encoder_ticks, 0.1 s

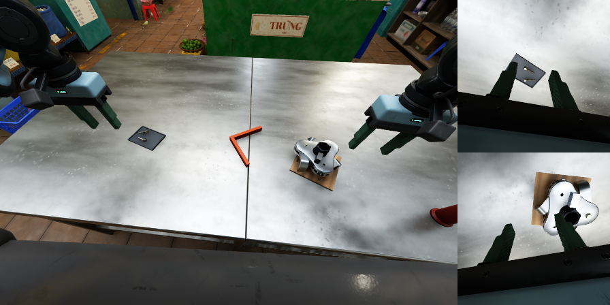R joints 114 64 -69 115 -88 104 -119, 462 -328 151, 0 0 -100, 19 98 0, 62. L joints 119 61 -72 108 93 -104 47, 489 333 171, 1 0 -100, -1 100 0, 49. Torso joints 328. Base. Camera 212 3 458, 57 3 -82, 5 -100 0
3347,2774,1259,3353,1049,3227,699,62,3404,2744,1225,3275,3108,860,2586,49,328,0,0,2048

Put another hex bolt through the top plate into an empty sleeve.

3347,2773,1258,3352,1048,3227,699,62,3403,2744,1226,3275,3108,861,2585,49,328,1,33,2048
